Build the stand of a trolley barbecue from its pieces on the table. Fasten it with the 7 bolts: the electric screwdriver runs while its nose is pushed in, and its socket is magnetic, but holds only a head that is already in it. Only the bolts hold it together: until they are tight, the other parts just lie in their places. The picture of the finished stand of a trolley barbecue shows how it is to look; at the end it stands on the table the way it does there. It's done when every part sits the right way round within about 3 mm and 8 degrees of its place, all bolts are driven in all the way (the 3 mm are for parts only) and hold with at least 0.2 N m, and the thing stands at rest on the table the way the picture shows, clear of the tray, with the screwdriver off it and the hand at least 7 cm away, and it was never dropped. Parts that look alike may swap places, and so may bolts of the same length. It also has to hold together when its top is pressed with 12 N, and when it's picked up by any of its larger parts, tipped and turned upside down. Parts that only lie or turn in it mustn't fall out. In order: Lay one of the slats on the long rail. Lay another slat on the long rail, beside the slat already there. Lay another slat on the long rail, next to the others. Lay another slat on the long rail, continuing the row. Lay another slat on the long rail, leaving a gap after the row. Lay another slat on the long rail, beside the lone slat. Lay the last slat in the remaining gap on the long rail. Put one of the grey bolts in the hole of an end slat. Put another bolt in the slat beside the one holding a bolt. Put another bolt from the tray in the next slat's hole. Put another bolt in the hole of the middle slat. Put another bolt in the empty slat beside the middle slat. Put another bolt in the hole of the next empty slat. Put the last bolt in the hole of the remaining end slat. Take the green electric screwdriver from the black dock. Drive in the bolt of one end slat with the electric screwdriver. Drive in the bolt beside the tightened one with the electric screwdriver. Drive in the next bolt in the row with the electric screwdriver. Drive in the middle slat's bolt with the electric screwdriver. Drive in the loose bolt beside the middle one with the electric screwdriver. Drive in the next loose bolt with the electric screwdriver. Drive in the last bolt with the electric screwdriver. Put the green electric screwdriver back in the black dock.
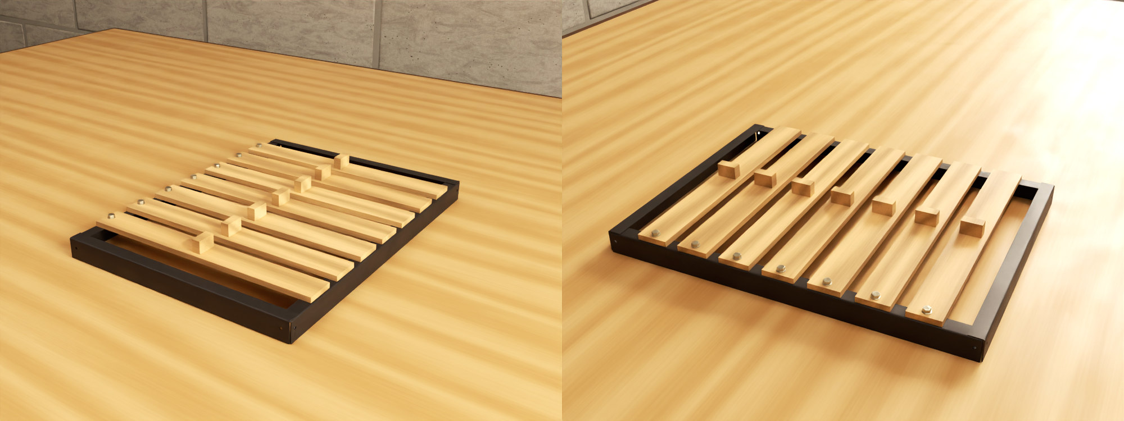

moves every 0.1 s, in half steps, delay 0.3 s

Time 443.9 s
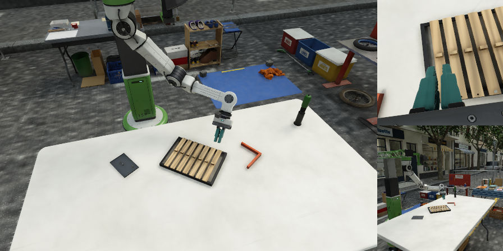C543 R531724456472576442410500544010e476669534

B512506500
B506503500
hold
hold
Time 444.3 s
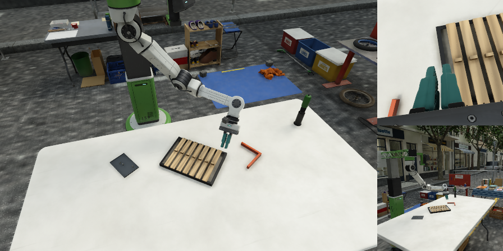C543 R538724448472576442410500544010e484669525

hold
hold
hold
hold
hold
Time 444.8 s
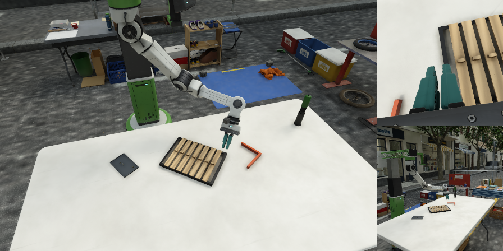C543 R539724447472576442410500544010e485669523

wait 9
R494500501
R487500500504498498500
R472504500508494496500
R452508499515490494500
R430512499519486493500
R413512501523482491500
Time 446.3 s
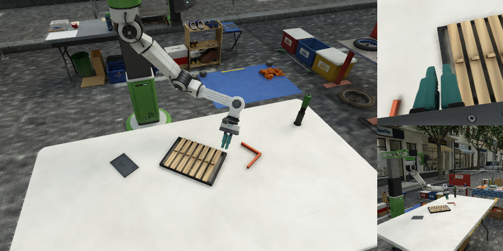C543 R538724447472577443410500543010e484670524

R405516502526482490500
R403516500528482492500
R403518500529480493500
R402520502529480493500
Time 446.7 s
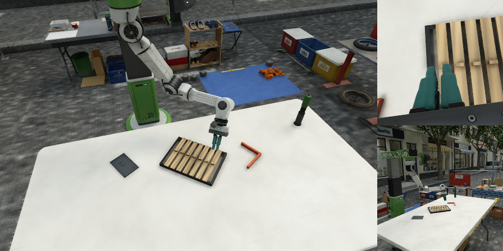C543 R524726447482585451406500534010e468679526

R399518502529482496500
R398516504531482497500e371508437
R398516507531480497500
R398514504531480497500
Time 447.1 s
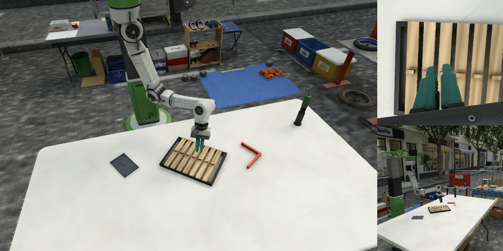C543 R504730447494594467402501520010e444687520

R395516504531482500500
R395516504531482500500
R395516504530482501500
R397514502532482503500
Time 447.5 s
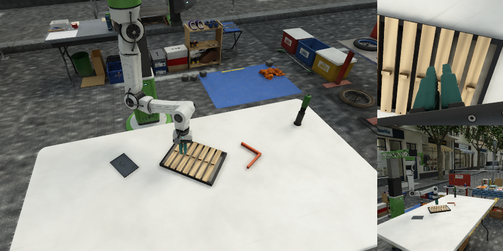C543 R483733448500599487400500506010e417687507

R397512502532482503500
R397512502530480504500e432468467
R398512501529480506500e411448441
R399510499529482506500e407434428
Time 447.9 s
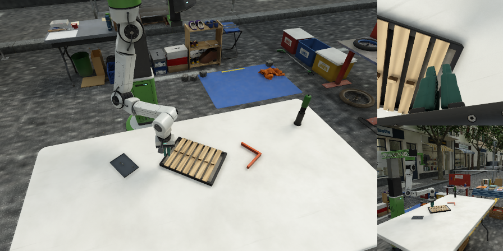C543 R461736449499600509400500492010e402683504

R399508499529482506500e413424423
R395508501528482507500e425418425
R393508500526482509500
R393506500528480510500
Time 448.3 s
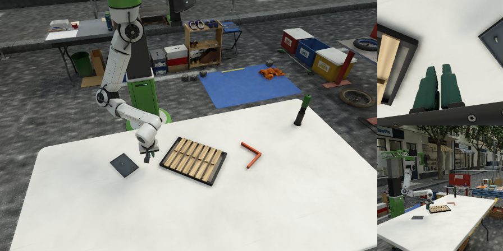C543 R439739449493595530403500478010e385673494

R398510501528480510500
R401520501525482510500
R419530500518486510500
R446536499512490507500
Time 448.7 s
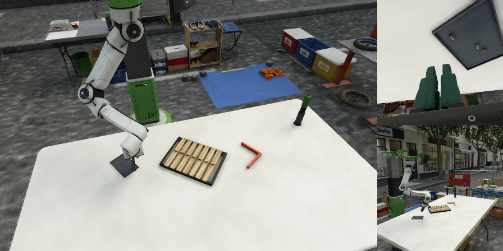C543 R417740449482587546407500464010e374660482

R472536500
R490528500502498501500
R498516499
R501508498
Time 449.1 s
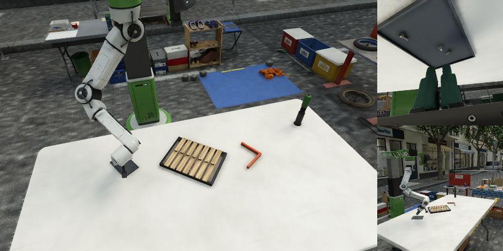C543 R400746449471578556411500454010e374657478

hold
hold
hold
hold
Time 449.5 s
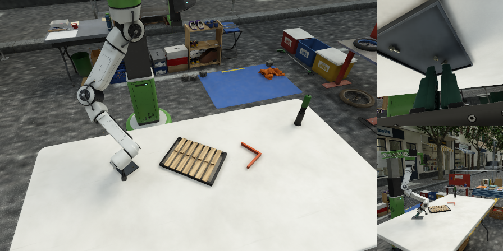C543 R398751449470577557411500454010e377659477

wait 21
R500502503502494501500
R502506504502490501500
R502510504502492501500
R500510503
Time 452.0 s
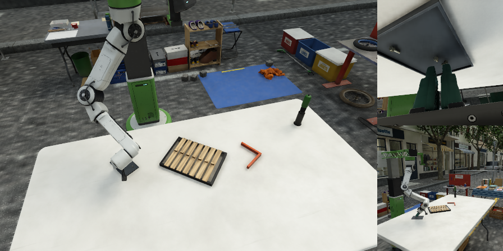C543 R398751449470577556412500453010e377659477

R499508502
R500506500
R500506500
R502506501
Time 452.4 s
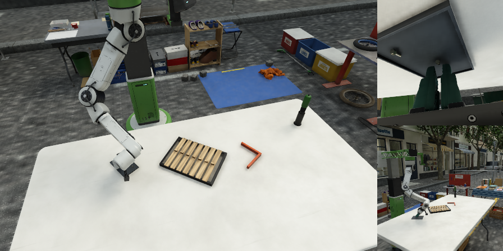C543 R399753450467576556414500449010e378659476

hold
R500502500
hold
hold
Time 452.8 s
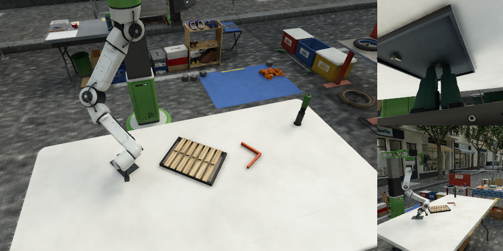C543 R399754450467576556414500449010e379660476

R500500500
hold
R500502500
hold
R500500500
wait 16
R500500500500500500490
hold
hold
hold
hold
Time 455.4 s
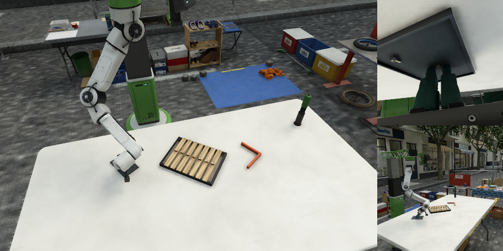C543 R399755450467576556414500449010e379660475

R499500502
hold
hold
hold
hold
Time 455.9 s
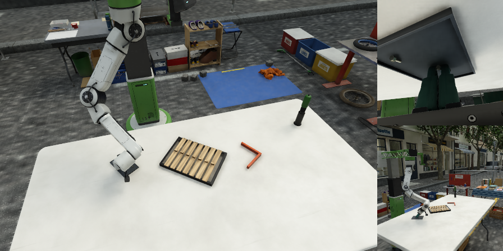C543 R399755450467576556414500449006e379660475

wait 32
R500498500
R500488500
R503476503498500499500
R520460507493504496500
R542452512489510494500
R568456518482514490500
R589468522476520488500
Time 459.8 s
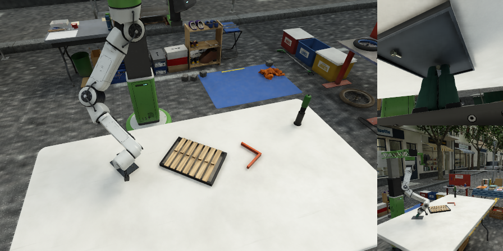C543 R399752450467577555414500449006e378659476

R600480526475522487500
R603490526472522487500
R603496526471522489500
R603500526469522490500
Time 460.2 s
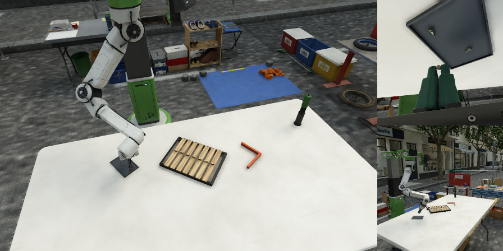C543 R412743453477585547409499458006e372660484

R600502526469522490500
R599502525470522493500
R599502525468524494500
R600502523468522494500
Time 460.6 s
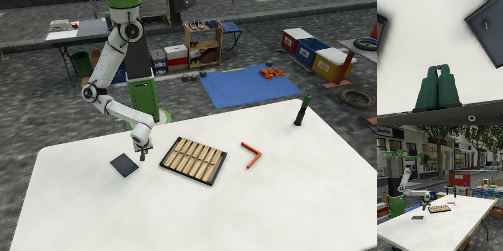C543 R434742459491595530404499473006e375666493

R599502528467522496500
R598502532468522497500
R597500531469522500500
R595498524467522502500
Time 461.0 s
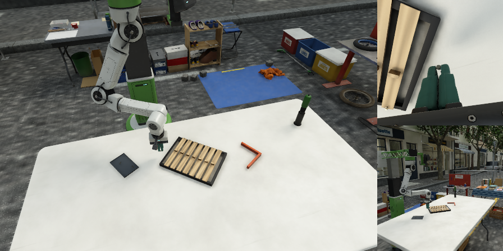C543 R453743463498599511401500488006e382674500

R597496524467522502500
R598494527467522502500
R596494525468522504500
R595496524468522507500
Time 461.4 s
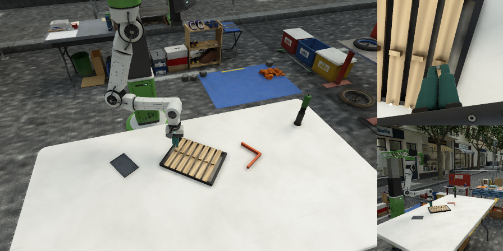C543 R474743469499599488400500505006e397681505

R595496524470522508500
R592494524470522508500
R586494525468522510500
R579500524471520510500
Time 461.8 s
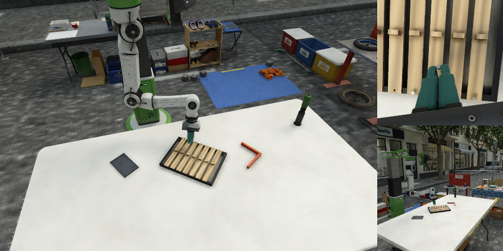C543 R497742475491593464403500523006e420687513

R564512517478516508500
R543526507485512506500
R520528501492506504500
R505524497
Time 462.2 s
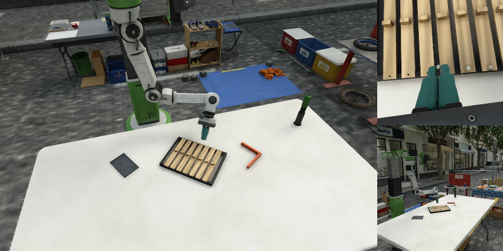C543 R515741480477581447408500539006e447686525

R498520496
R498516496500500500500
R500510497
hold
